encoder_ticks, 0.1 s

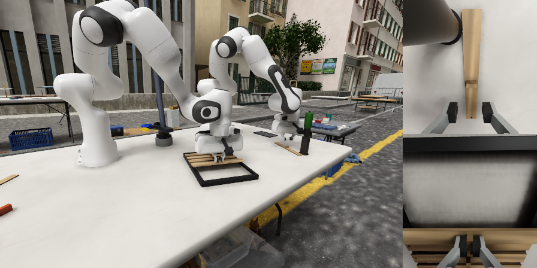R joints -4 40 44 124 -50 36 -82, 458 13 51, 0 0 -100, -38 -93 0, 7. L joints -139 -36 124 140 60 34 -94, 476 542 60, 0 -1 -100, -46 -89 0, 34. Camera 1008 -524 355, -76 61 -25, 62 78 2
2006,2505,2548,3455,1483,2454,1120,7,466,1644,3453,3642,2733,2435,983,34

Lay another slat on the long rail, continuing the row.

2009,2507,2545,3455,1481,2452,1122,0,466,1644,3453,3642,2733,2435,983,34
